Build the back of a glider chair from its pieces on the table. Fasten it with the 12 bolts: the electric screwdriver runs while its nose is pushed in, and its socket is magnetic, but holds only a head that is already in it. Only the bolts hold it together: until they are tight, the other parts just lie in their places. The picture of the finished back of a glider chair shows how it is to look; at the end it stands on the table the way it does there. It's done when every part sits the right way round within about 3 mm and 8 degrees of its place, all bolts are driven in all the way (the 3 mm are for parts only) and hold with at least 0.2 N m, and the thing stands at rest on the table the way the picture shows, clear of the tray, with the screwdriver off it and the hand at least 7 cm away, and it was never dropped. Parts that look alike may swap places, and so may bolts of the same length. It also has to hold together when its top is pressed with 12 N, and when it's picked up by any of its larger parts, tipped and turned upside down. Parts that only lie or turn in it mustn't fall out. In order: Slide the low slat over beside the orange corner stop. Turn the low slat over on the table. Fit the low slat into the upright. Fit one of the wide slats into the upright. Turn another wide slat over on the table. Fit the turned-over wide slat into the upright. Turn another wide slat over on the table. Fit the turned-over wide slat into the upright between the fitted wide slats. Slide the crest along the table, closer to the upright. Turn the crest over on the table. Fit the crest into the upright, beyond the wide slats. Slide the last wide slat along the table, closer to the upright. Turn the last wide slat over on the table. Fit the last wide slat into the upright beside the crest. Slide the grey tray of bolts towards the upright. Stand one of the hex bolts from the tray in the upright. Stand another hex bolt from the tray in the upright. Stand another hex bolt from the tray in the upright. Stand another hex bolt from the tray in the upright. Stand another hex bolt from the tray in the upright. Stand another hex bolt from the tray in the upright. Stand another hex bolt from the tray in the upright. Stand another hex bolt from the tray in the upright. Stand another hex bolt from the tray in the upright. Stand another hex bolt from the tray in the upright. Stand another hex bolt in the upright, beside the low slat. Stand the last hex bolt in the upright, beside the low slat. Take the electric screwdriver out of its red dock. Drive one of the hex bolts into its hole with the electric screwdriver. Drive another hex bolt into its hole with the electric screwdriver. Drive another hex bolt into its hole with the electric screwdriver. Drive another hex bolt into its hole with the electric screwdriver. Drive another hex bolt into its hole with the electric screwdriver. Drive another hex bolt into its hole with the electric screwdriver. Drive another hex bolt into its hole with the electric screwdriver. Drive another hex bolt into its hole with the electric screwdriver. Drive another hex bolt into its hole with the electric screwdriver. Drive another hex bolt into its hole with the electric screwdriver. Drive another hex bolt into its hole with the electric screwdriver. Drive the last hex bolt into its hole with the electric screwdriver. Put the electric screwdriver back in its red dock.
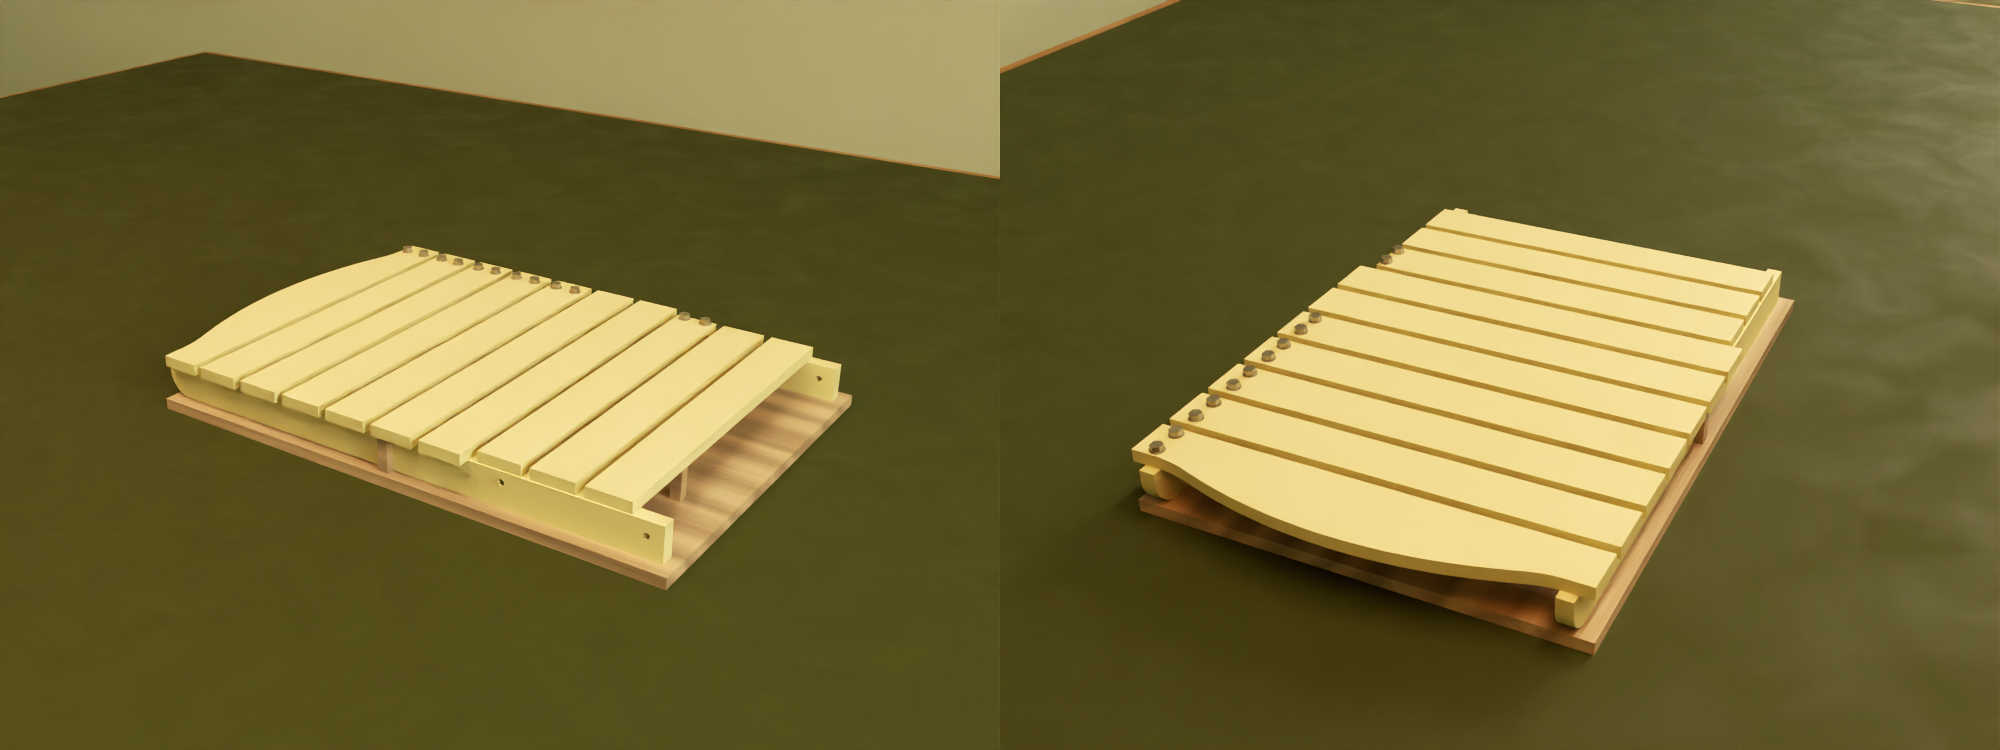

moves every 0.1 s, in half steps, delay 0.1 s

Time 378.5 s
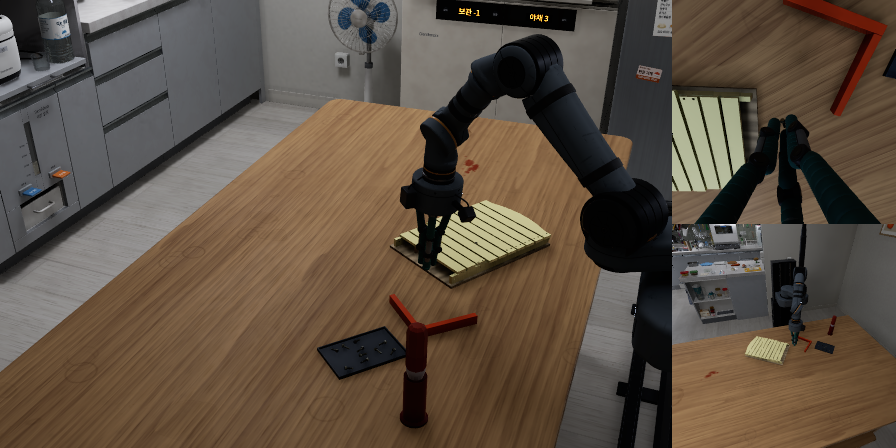C530 R547720600494600505481503402010e580605565

R561498582496518496500
R561502582496518496500
R559508579496518496500
R556510577496516496500
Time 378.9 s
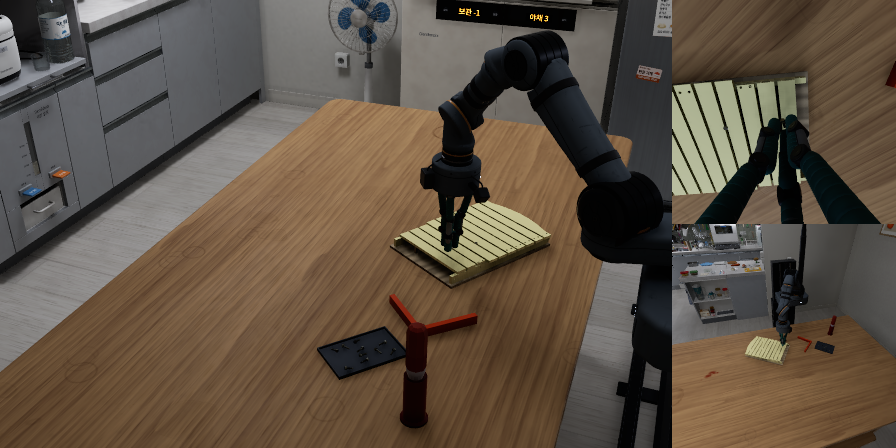C530 R560720618498600501468501405010e586607579

R548510565497514497500
R533510546499510499500
R518508525500506497500
R507504510
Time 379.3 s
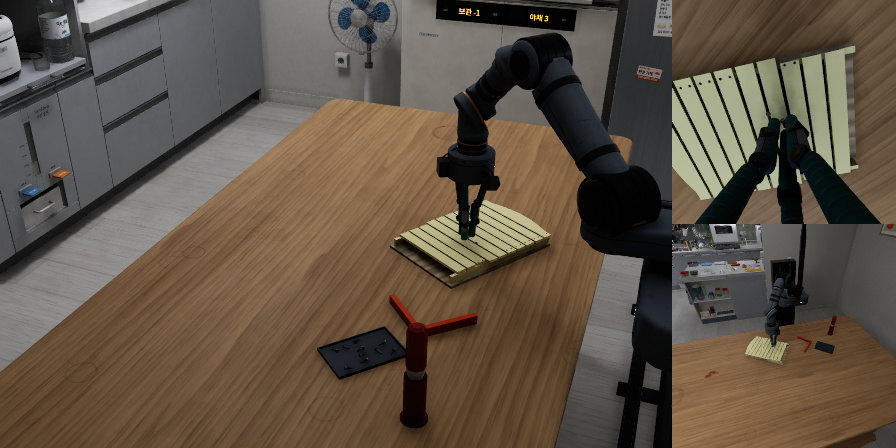C530 R571722632500600498458499409010e591612591

hold
hold
hold
hold
hold
